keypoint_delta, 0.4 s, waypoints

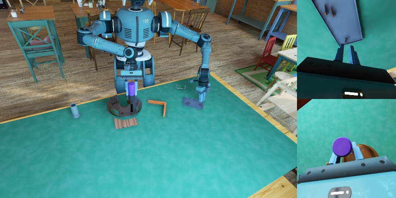R -56 605 730, 5 82 -57, -100 1 -8, 35. L 434 819 952, 14 98 -16, 73 1 68, 17. Base. Camera 876, 4 66 75, 100 -6 0

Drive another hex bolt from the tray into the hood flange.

R503501501466500497534499502 L500500500 B500500500
